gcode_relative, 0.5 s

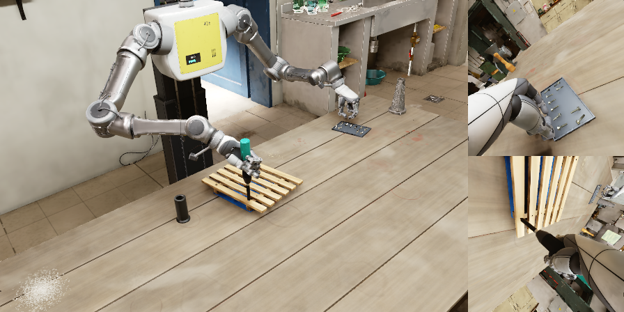R 748 -245 176, 95 -8 -32, -8 88 -47, 0, tips 25 80 121, 25 85 104, 6 48 80, -12 46 77. L 502 513 38, 0 0 -100, -97 -25 0, 0, tips 18 -40 122, 19 -62 124, 7 -47 80, -11 -44 71. Base. Camera 1603 -912 876, -71 50 -50, 61 79 -7

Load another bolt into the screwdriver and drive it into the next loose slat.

T1 G91 G1 X-0.6 Y0.0 Z-2.3
T2 G91 G1 X0.0 Y0.0 Z0.0 A0.0 B0.0 C0.0 S0.1
